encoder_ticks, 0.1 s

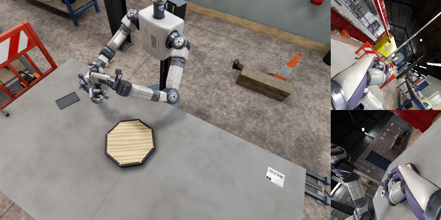R joints 52 10 -48 52 142 -58 0, 614 91 199, -54 82 19, 84 55 0, 0, tips 18 39 106, 20 51 108, 7 45 63, -10 43 56, -22 42 51. L joints 50 25 -27 91 112 -48 37, 588 22 396, -35 -94 6, -93 34 -15, 0, tips 36 -63 103, 20 -36 70, 5 -34 70, -9 -31 65, -21 -29 64. Torso joints 626. Base. Camera 856 764 1048, -42 -34 -84, -68 73 5
2638,2156,1500,2644,3662,1393,2044,0,18,39,106,20,51,108,7,45,63,-10,43,56,-22,42,51,2621,2337,1743,3087,3319,1504,2468,0,36,-63,103,20,-36,70,5,-34,70,-9,-31,65,-21,-29,64,626,0,0,2048

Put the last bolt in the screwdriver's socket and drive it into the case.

2659,2138,1498,2591,3667,1337,2036,0,19,44,104,21,46,105,7,45,63,-10,43,56,-21,41,51,2622,2338,1742,3087,3318,1503,2468,0,34,-66,101,20,-44,56,5,-46,59,-11,-42,54,-21,-41,48,626,0,0,2048
